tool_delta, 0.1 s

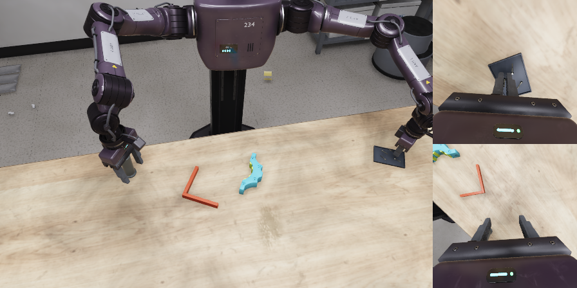R -241 842 571, 16 98 -7, -40 0 -91, 62. L 687 1081 813, -4 100 3, -67 -1 -75, 6. Base. Camera 1108, 0 79 62, 100 0 0

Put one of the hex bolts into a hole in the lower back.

R500500500 L480524484495492517494 B500500500
